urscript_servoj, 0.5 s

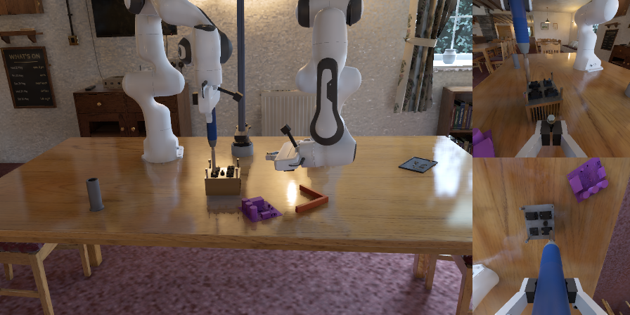R joints 15 -8 24 135 4 52 -54, 437 -55 280, -1 0 -100, 100 0 -1, 32. L joints 10 22 -6 146 84 87 12, 396 137 128, -18 -98 -12, -98 18 0, 3. Camera 1678 177 585, -93 -12 -34, -11 99 -4
servoj([0.2552, -0.1334, 0.4172, 2.3539, 0.0729, 0.9145, -0.9475]) # right
rq_move(153) # right
servoj([0.1825, 0.3842, -0.1010, 2.5521, 1.4658, 1.5111, 0.2072]) # left
rq_move(246) # left

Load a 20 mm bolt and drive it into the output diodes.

servoj([0.3083, -0.0768, 0.4895, 2.1515, 0.0467, 1.0626, -0.7972]) # right
rq_move(255) # right
rq_move(255) # left
